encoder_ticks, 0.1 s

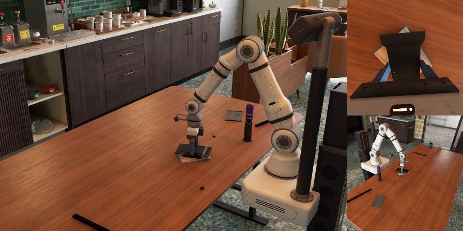R joints -10 22 124 0 34 -11, 478 73 39, 0 0 -100, 35 -94 0, 80. Torso joints 380. Base. Camera -446 1516 930, 54 -75 -39, -81 -58 0
1936,2296,3458,2050,2436,1922,80,380,0,0,2048

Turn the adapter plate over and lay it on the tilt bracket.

1937,2300,3458,2050,2432,1921,70,380,0,0,2048
